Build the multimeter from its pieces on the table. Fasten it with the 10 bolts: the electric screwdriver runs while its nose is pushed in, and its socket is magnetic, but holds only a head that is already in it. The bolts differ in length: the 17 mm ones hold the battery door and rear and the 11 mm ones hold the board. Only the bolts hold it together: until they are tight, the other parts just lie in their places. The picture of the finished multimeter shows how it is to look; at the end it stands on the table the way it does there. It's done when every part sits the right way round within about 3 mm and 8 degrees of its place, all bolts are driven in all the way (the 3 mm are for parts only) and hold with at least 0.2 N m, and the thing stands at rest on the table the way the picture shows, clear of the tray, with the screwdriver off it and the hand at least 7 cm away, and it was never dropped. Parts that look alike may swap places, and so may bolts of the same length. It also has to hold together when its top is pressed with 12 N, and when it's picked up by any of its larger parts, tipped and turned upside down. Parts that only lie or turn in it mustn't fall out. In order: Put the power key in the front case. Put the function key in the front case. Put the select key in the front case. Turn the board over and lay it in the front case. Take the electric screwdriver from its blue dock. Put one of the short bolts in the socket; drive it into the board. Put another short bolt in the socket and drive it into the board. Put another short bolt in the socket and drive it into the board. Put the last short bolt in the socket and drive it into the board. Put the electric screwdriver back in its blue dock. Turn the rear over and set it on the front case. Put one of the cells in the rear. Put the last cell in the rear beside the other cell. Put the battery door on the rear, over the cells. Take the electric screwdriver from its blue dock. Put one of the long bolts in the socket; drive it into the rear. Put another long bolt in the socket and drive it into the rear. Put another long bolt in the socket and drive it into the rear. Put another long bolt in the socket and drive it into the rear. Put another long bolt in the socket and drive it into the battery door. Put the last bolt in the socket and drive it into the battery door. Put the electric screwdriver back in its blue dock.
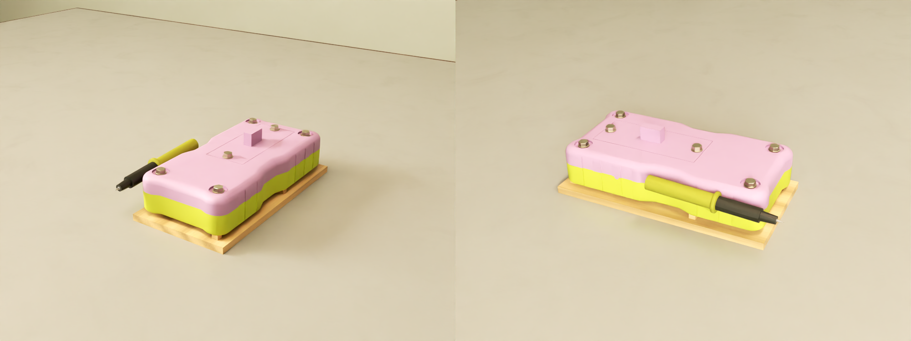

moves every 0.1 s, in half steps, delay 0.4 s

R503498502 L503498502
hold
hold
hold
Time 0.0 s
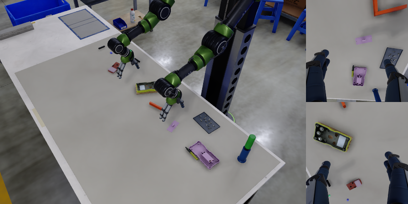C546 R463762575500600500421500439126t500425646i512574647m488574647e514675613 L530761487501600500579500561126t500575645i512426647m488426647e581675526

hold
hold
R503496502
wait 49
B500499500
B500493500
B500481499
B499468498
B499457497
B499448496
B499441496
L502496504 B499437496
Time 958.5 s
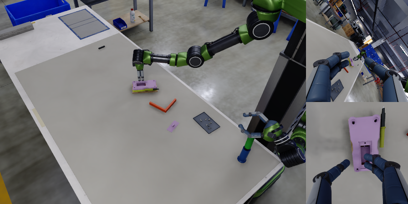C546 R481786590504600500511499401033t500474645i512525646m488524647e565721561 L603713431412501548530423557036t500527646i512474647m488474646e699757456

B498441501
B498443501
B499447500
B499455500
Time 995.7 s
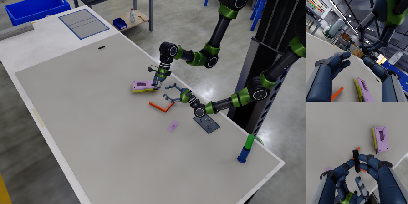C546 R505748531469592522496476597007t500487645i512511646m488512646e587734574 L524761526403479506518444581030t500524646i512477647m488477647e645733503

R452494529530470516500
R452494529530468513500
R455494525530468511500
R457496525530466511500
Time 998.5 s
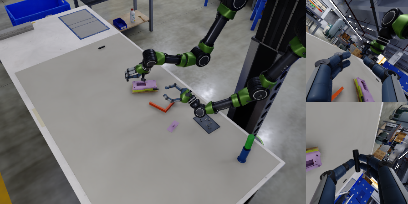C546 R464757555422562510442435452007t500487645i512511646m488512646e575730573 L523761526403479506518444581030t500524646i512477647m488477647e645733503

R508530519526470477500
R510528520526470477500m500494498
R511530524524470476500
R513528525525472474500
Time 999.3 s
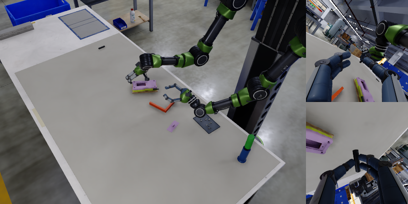C546 R466767561438578506452468418007t500487645i512511646m488512646e573729574 L523761526403479506518444581030t500524646i512477647m488477647e646733503

R523526529523474470500
R523526529523476470500
R524524531522476469500
R524524534520478468500
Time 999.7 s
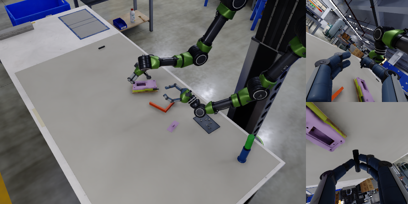C546 R470774567452587510464491407007t500487645i512511646m488512646e571729574 L523761526403479506518444581030t500524646i512477647m488477647e646733503

R526524535522478466500
R527524537522478466500
R527524537522478466500
R527524537520480465500
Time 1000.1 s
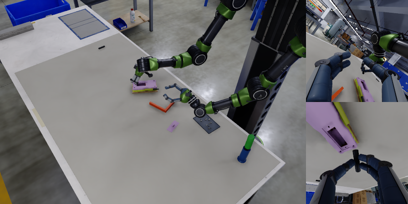C546 R474778572466593515477507403007t500487645i512511646m488512646e570728574 L524761526403479506518444581030t500524646i512477647m488477647e646733503

R524528534520482468500
R522534527517484472500
R518538519512488481500
R513536510
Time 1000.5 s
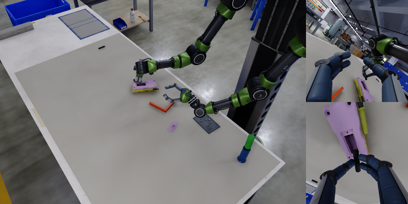C546 R478783578483596524493523403007t500487645i512511646m488512646e568727575 L523761526403479506518444581030t500524646i512477647m488477647e646733503

R508526503
hold
R503504500
hold
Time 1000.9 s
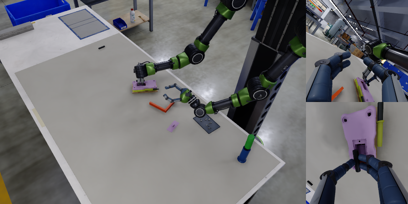C546 R482789583496595532506532405007t500487645i512511646m488512646e566726574 L523761526403479506518444581030t500524646i512477647m488477647e646733503

hold
hold
hold
hold
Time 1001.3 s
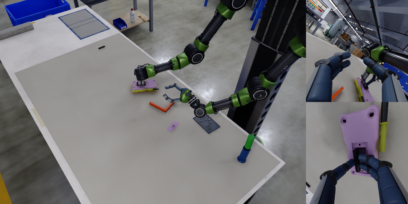C546 R482792583496595532506532406007t500487645i512511646m488512646e566726574 L524761526403479506518444581030t500524646i512477647m488477647e646733503

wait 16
R501500498500500497500
R501504498
R501504498
R503504500
hold
R503500500
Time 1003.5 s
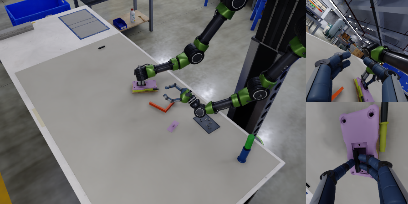C546 R482792583497595532507532405007t500487645i512511646m488512646e565726574 L524761526403479506518444581030t500524646i512477647m488477647e646733503

R503500500
R503502500
R503502500i500494498
R503502500
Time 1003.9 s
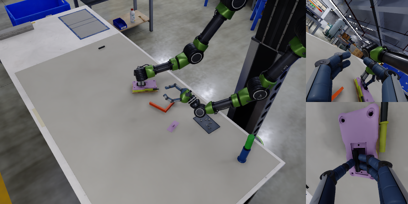C546 R482793583497595532507532405007t500487645i512511646m488512646e565725574 L524761526403479506518444581030t500524646i512477647m488477647e646733503

R503502500
hold
R503498500
hold
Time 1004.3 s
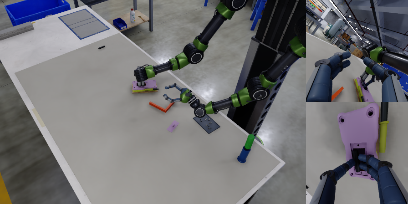C546 R482794583497595532507532405007t500487645i512511646m488512646e565725574 L524761526403479506518444581030t500524646i512477647m488477647e646733503

hold
hold
hold
hold
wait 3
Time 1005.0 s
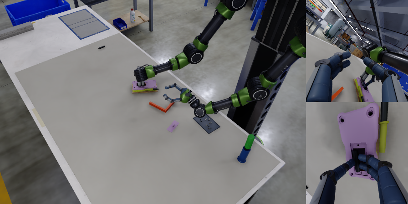C546 R482794583497595532507532405007t500487645i512511646m488512646e565725574 L524761526403479506518444581030t500524646i512477647m488477647e646733503

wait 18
Rm500493497
hold
hold
hold
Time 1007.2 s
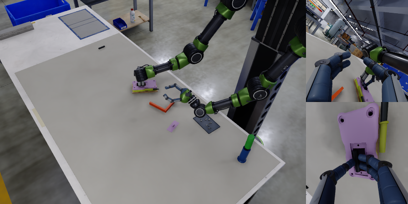C546 R482794583497595532507532405007t500487645i512511646m488512646e565725574 L524761526403479506518444581030t500524646i512477647m488477647e646733503

hold
hold
Rm500494498
hold
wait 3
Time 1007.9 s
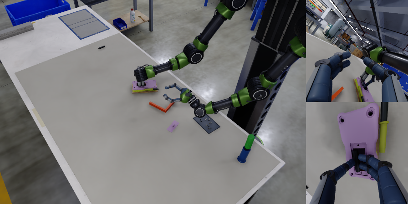C546 R482794583497595532507532405007t500487645i512511646m488511646e565725574 L524761526403479506518444581030t500524646i512477647m488477647e646733503

hold
hold
hold
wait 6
R502498501t500507497i500495498m500495498
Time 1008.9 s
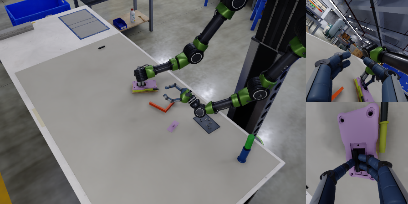C546 R482794583497595532507532405007t500487645i512511646m488512646e565725574 L524761526403479506518444581030t500524646i512477647m488477647e646733503

Rt500503499i500498499m500498499
R503498500t500499500i500501500m500501500
Rt500498500i500502500m500502500
Rt500497500i500504500m500503500
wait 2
Ri500504501m500503501
hold
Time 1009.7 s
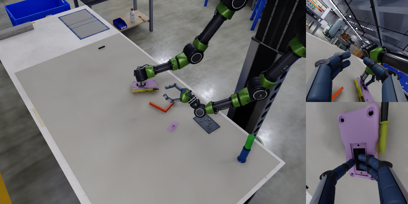C546 R482794583497595532507532405009t500486645i512511646m488512646e565725574 L523761526403479506518444581030t500524646i512477647m488477647e646733503

Ri500504501m500503501
Ri500504501
hold
R503498500
R503496500
R503492500i500504502m500503501
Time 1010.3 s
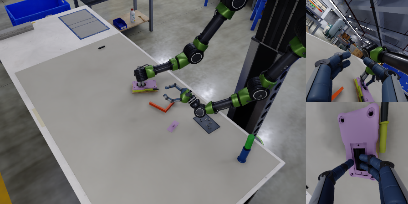C546 R482794583497595532507532405013t500484645i512514646m488514646e565725574 L524761526403479506518444581030t500524646i512477647m488477647e645733503

R503482500
R503474500m500501500
R503466500i500501500m500499500
R504460498i500498499
R504460498
R502462497t500499500
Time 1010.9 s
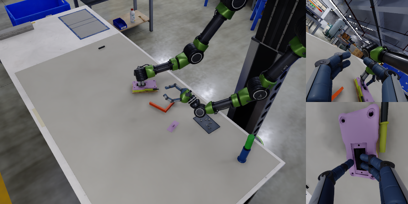C546 R482792583497595532507532405016t500484645i512517647m488517647e565726574 L523761526403479506518444581030t500524646i512477647m488477647e646733503

R501474498
hold
hold
hold
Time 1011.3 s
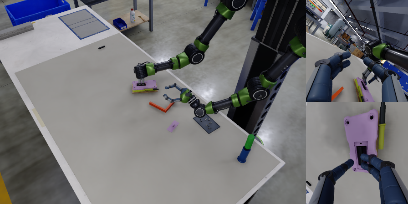C546 R482786583497595532507532405015t500484645i512516647m488516647e567726574 L524761526403479506518444581030t500524646i512477647m488477647e646733503

hold
hold
hold
hold
hold
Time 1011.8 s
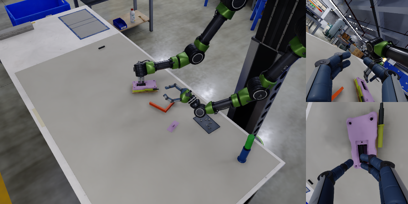C546 R482784583497595532507532405016t500483645i512516647m488515647e566726574 L523761526403479506518444581030t500524646i512477647m488477647e646733503

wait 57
B500499500
B500494500
B500486500
B499478500
B499470499
B499462499
B499455499
B499449500
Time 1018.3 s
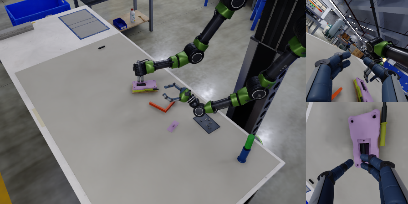C546 R479783586497595532507532406016t500483645i512516647m488515647e564726578 L521760529403478506518444581030t500524646i512477647m488477647e643733507

B499444500
B499440499
B499437499
B499434499
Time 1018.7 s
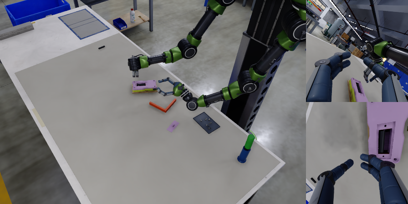C546 R469784601497595532506532405016t500483645i512516647m488515647e553726593 L510761544403479507518444581030t500524646i512477647m488477647e632733521

B499433499
B498433499
B498434499
B499436499
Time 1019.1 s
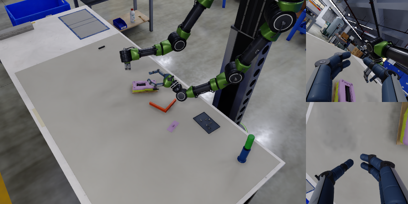C546 R453784622497595532506532405016t500483645i512516647m488515647e538726614 L495761565403479507518444581030t500524646i512477647m488477647e616733542

B499439499
B499444499
B499449500
B499455500
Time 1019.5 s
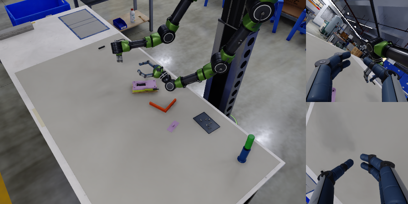C546 R435784648498595532506532405016t500483645i512516647m488515647e522726636 L476761591403479507518444581030t500524646i512477647m488477647e600733564

B499461500
B499468499
B500476499
B500485500
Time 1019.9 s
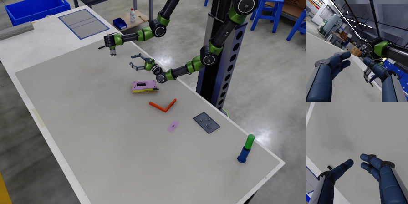C546 R424784663498595532506532405016t500483645i512516647m488515647e509726653 L465761605403479507518444581030t500524646i512477647m488477647e588733582

hold
hold
hold
hold
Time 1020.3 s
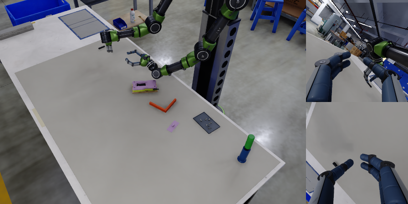C546 R418784672498595532506532405016t500483645i512516647m488515647e503726662 L459761614403479507518444581030t500524646i512477647m488477647e581733590

hold
hold
hold
hold
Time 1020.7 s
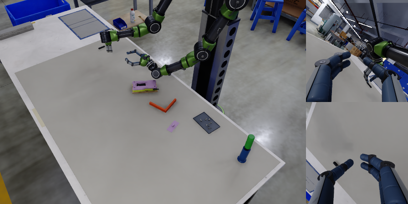C546 R418783671497595532506532405016t500483645i512516647m488515647e503726662 L460760613403478507518444581030t500524646i512477647m488477647e581733590

hold
hold
hold
hold
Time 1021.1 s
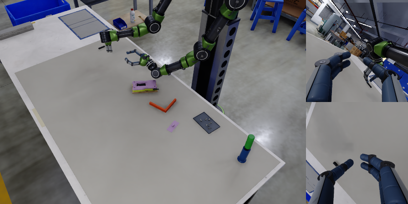C546 R418784672498595532506532405016t500483645i512516647m488515647e502726662 L459761614403479507518444581030t500524646i512477647m488477647e581733590

hold
hold
R500498503500498500500t500495501i500505500m500506500
R492500514496492499500
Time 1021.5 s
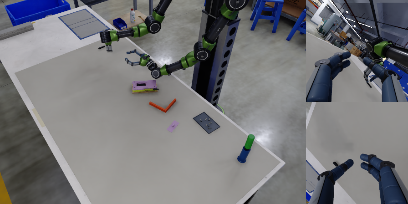C546 R418784672498595532506532405016t500483645i512516647m488515647e502726662 L459761614403479507518444581030t500524646i512477647m488477647e581733590

R477502530490484497500t500496500
R454506553484472495500m500502500
R433510569479462494500
R417514583476454491500
R409516587473452492500
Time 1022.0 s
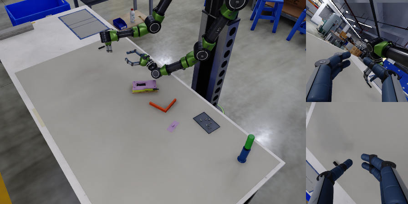C546 R416784673497596530510530405025t500479646i512520647m488521647e502726663 L459761614403479507518444581030t500524646i512477647m488477647e581733590

R407516587473450492500
R413520582475454493500
R426526569478460496500
R446532552484470498500
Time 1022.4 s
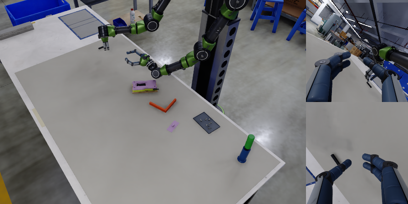C546 R405787684497598518531518407026t500478645i512521647m488521647e496723670 L459761614403479507518444581030t500524646i512477647m488477647e581733590

R471528531490482500500
R492522514
hold
hold
